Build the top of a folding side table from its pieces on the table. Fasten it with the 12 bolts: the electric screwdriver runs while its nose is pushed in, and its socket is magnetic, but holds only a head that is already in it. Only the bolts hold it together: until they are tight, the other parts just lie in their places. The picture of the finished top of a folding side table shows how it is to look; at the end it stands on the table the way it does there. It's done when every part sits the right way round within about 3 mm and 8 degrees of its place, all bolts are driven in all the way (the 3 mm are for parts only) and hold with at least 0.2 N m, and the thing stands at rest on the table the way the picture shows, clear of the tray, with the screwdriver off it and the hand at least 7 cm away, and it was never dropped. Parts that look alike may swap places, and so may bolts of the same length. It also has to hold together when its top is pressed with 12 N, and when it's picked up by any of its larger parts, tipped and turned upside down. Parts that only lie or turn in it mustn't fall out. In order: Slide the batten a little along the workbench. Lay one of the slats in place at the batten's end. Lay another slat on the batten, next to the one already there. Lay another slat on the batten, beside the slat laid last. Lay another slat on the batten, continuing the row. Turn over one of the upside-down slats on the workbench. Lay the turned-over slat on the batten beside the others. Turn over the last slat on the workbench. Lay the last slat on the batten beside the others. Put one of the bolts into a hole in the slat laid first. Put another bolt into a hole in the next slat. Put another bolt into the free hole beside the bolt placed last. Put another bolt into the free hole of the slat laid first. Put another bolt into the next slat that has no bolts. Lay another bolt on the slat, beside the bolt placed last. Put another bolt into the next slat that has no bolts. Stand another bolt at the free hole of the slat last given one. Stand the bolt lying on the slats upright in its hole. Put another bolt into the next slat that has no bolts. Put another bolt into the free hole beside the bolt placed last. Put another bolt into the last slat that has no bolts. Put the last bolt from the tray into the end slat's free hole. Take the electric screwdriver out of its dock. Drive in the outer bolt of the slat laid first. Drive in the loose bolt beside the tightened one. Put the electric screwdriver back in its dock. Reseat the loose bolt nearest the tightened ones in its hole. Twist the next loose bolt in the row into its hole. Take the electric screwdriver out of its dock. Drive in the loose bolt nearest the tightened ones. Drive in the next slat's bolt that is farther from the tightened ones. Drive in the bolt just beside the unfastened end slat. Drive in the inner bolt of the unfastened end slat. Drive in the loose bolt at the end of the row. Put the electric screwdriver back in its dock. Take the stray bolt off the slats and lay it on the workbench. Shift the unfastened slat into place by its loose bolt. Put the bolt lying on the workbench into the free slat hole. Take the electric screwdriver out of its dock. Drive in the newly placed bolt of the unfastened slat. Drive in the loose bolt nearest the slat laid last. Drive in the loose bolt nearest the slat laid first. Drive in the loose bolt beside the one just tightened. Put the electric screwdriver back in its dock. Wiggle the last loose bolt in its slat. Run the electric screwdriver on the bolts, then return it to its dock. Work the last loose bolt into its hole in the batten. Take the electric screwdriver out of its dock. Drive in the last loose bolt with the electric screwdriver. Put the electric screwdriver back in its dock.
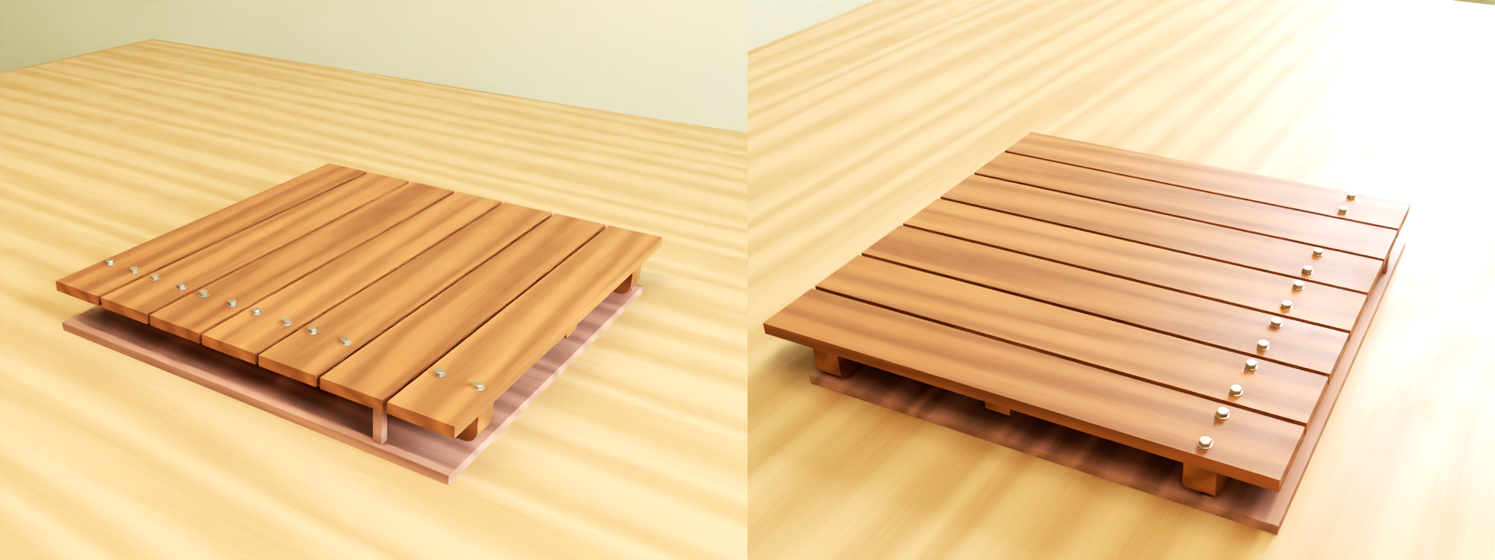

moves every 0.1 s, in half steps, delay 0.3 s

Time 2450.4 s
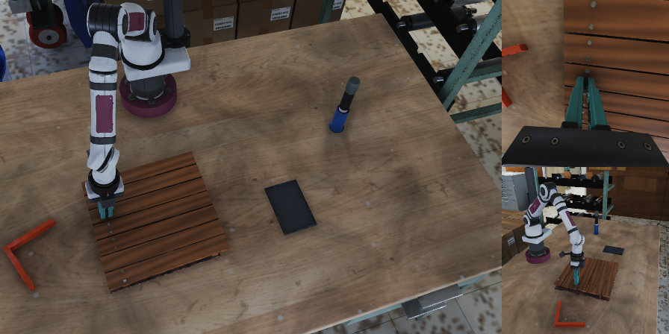C558 R434790388488599495592513536006

R500510502497500507500
R500510502497500507500
R500510502499498506500
R500510502499498506500
R500510502499500506500
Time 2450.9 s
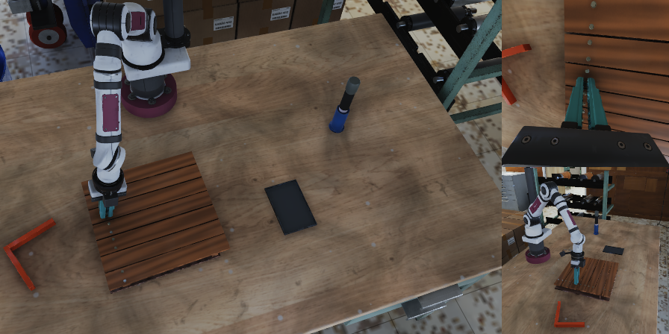C558 R434789388483598493592519535006

R500510502499500506500
R500510502497500507500
hold
hold
hold
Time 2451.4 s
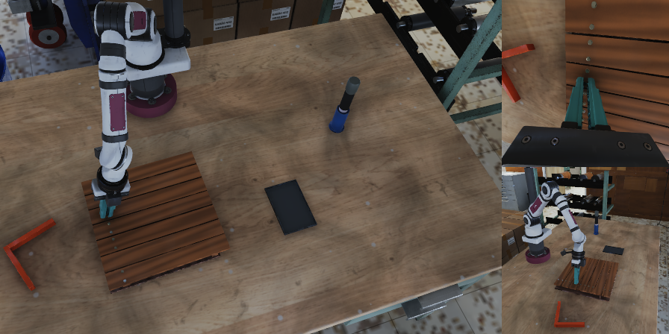C558 R434789387477597491591524535006

hold
hold
hold
hold
hold
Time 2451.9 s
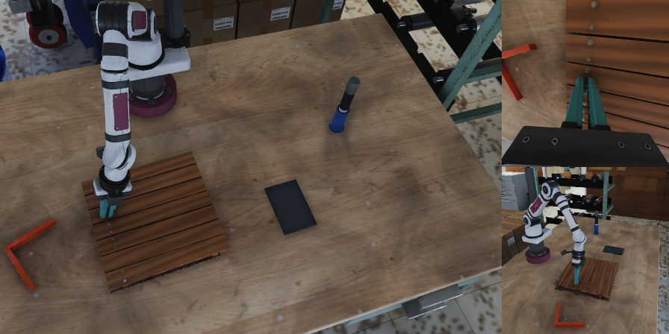C558 R434789387476597491590525535006

R500508502
R500506502
R500502502
hold
hold
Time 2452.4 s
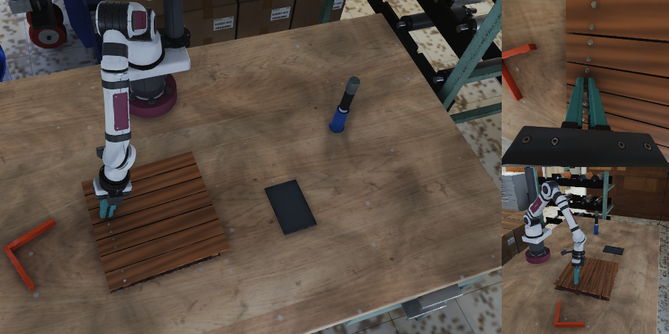C558 R434789387476597490590525534006

hold
hold
hold
R500500502502500500514
R500500502502500500506
hold
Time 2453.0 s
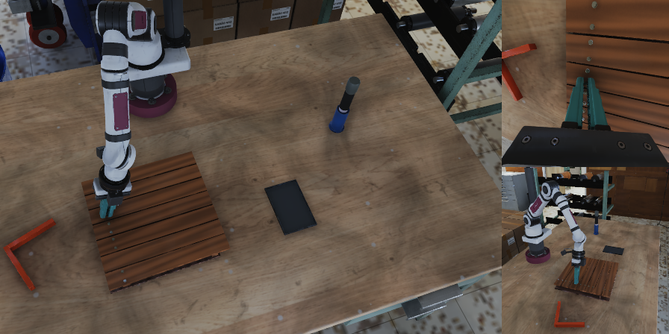C558 R434789387476597490590526535006

hold
hold
hold
hold
hold
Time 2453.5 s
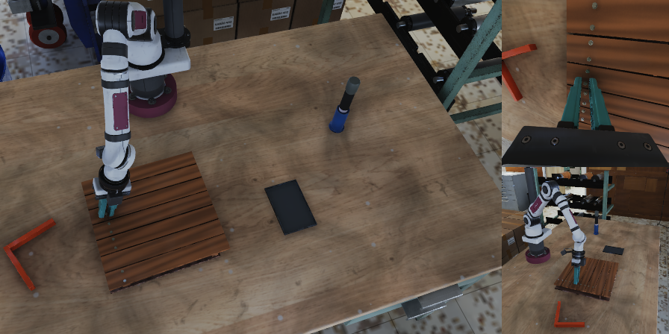C558 R434789388476597491590525535012

hold
hold
hold
hold
hold
R500500500501500496500
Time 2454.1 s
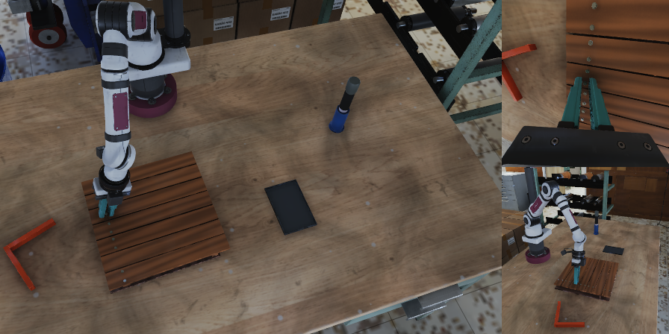C558 R434789388476597491590525535012

R500500500504500489500
R500500500507500482500
R500500500509500480500
R500500500508500478500
R500500498507500481500
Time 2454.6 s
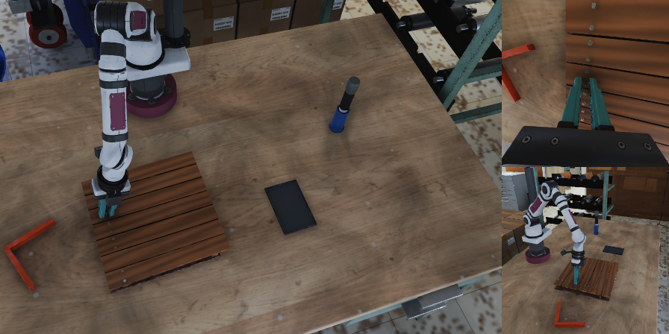C558 R434789388482598493592519535012

R500500498504500487500
hold
hold
hold
hold
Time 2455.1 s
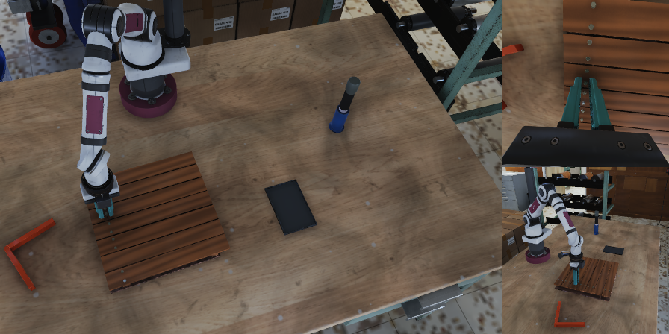C558 R435789388497600499593503536012

hold
R500500500501500496500
R500502500503500493500
R500502500503500493500
R500502500501500496500
R500502500
R500502500
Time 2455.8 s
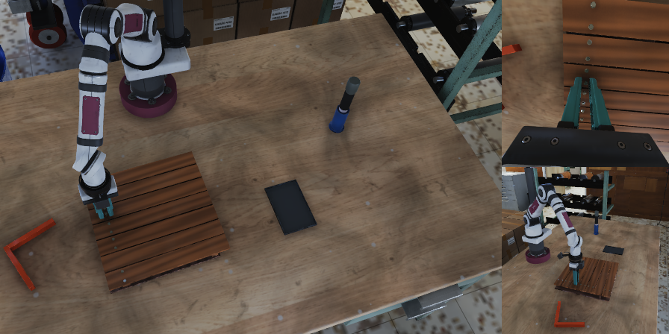C558 R435789388500600501593499536012

hold
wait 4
R500500500500500500488
hold
hold
hold
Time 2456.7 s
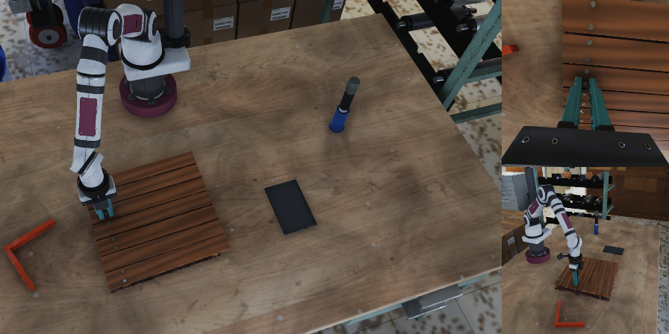C558 R435790388502600501593498536012

hold
hold
hold
hold
hold
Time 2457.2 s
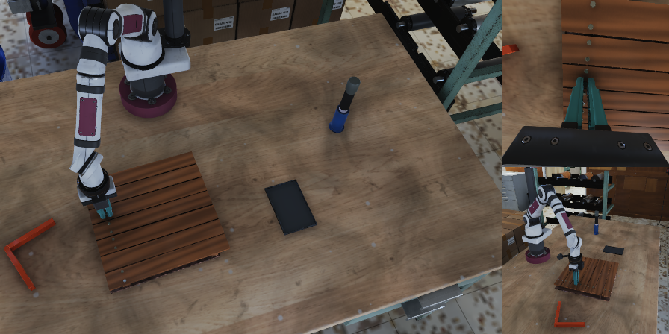C558 R435790388502600501593498536006

hold
hold
R498500500500500498500
R500500500501500496500
R500500500501500496500
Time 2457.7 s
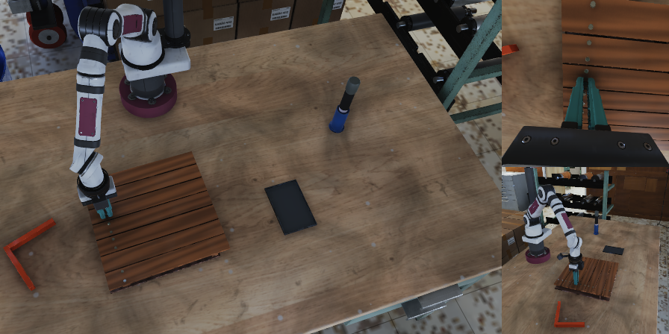C558 R435790388502600501593498536006

R500502500501500496500
R500502500501500496500
R500502498501500496500
R500504498503500493500
hold
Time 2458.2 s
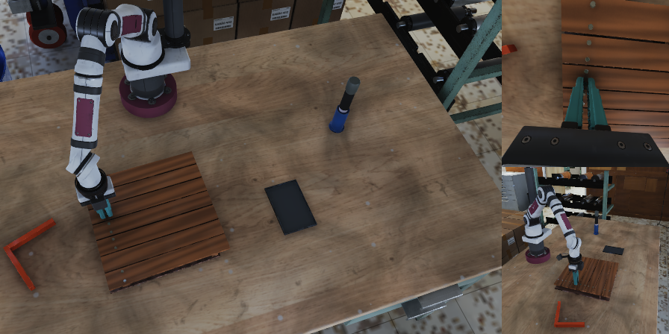C558 R435790388506600502593494536006

R500504498501502496500
R500504498501500496500
R500506498501500494500
R500506498501500494500
R500506498501500494500
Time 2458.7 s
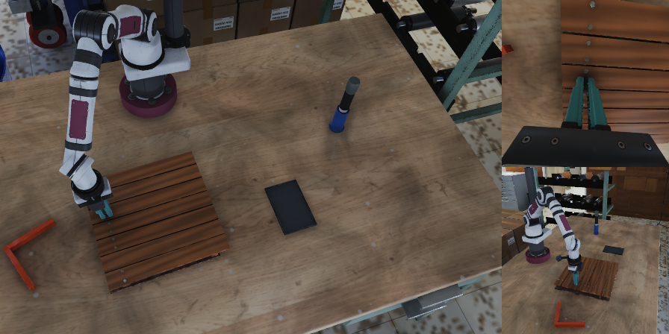C558 R435790388510599505593489536006

R500508498503500493500
R500508498503500493500
R500510498501500494500
R500510498501500494500
R500510498501500494500
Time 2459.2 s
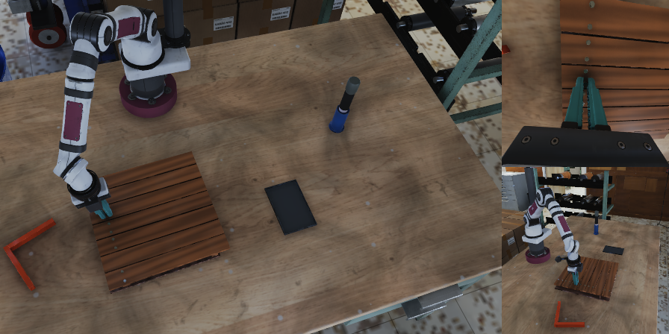C558 R435790388515599507592483535006

R498510498503500493500
R498510498503500493500
R498510498501500494500
R498510498501500496500
R498510498503500493500
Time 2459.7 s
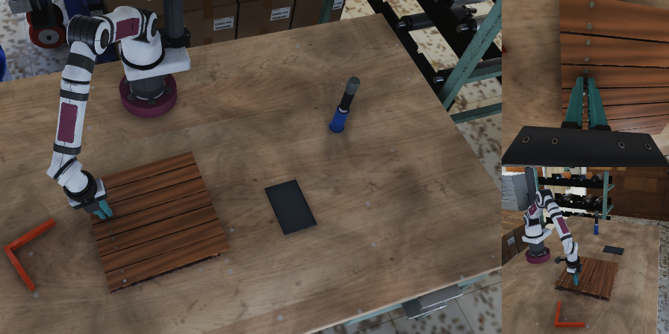C558 R435789388520598508591478535006

hold
R498510498501500494500
R498510498501500494500
R498510498501500496500
hold
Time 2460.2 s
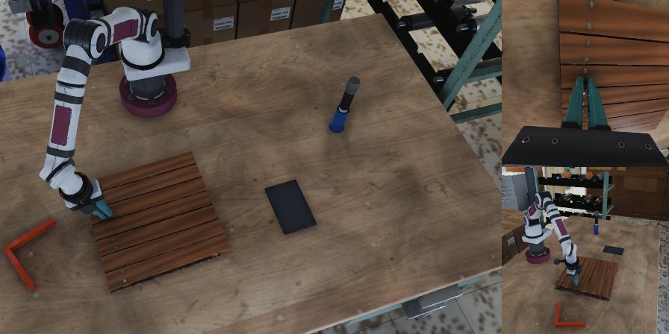C558 R435789388525596510590473534006

hold
hold
hold
hold
hold
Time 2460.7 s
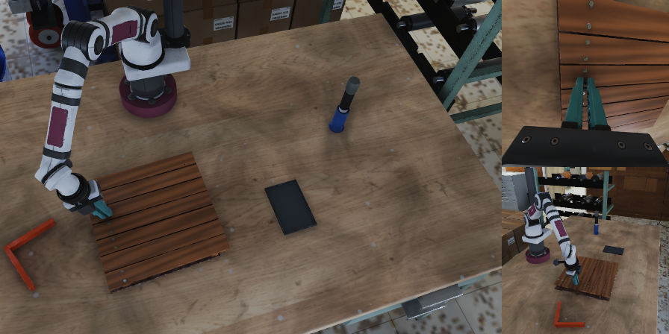C558 R435789388528595511589470534006

hold
R498508498
R498506500
R498502500
hold
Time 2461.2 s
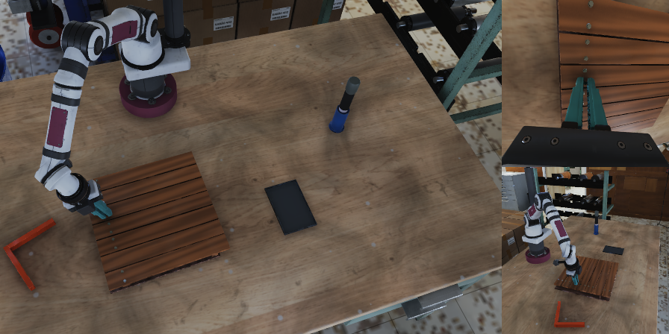C558 R435789388528595511589470534006

hold
hold
hold
hold
R498500498500500500514
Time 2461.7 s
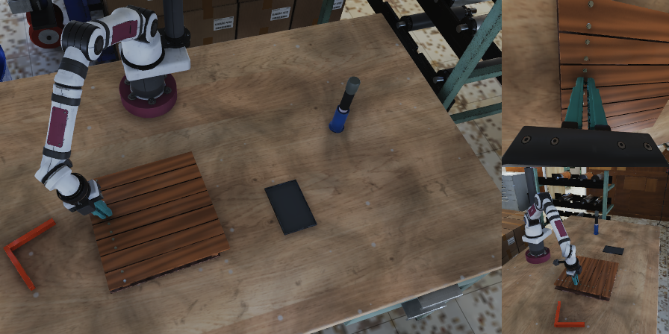C558 R435789388528595511589470534006

R498500498500500500506
hold
hold
R498504500
hold
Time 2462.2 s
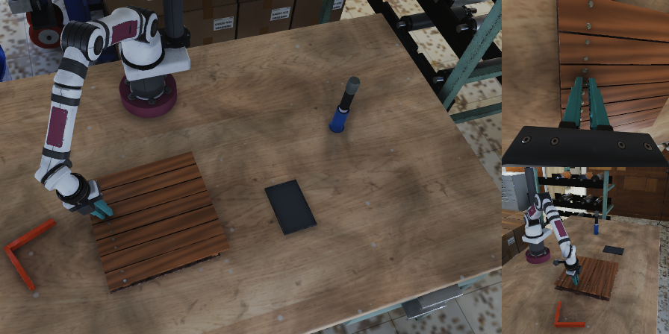C558 R435789388529595511589469534019

hold
hold
hold
hold
hold
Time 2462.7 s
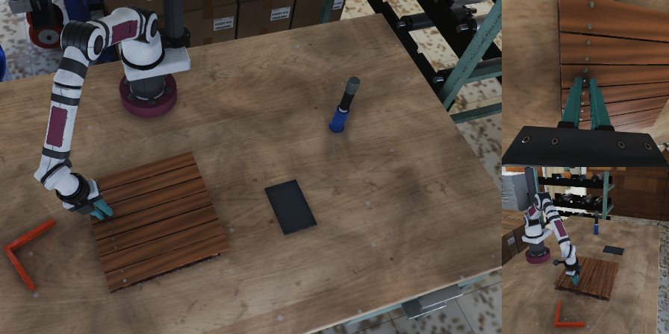C558 R435789388528595511589470534012

hold
R500502500500500502500
R500500500497500507500
R500498500496498511500
R500498500495500515500
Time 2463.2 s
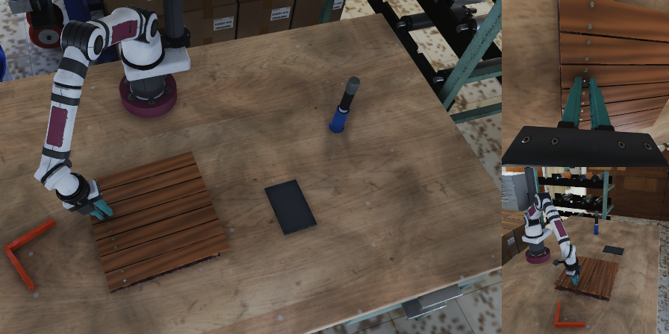C558 R435789388528595511589470534012

R500500500491500520500
R502502500492500522500
R502500500493500519500
R500500500496500513500
hold
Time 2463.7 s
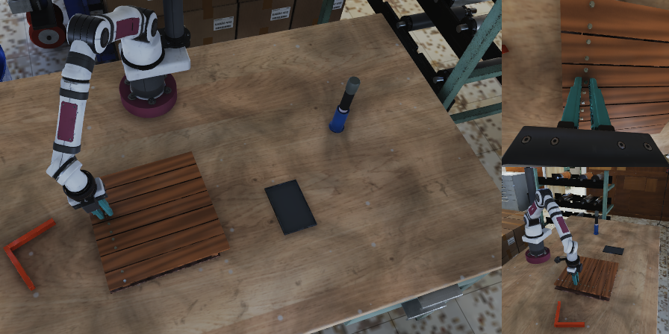C558 R435789388514599505592485536012

hold
hold
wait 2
R500500500499500504500
R500502500497500507500
R500502500497500507500
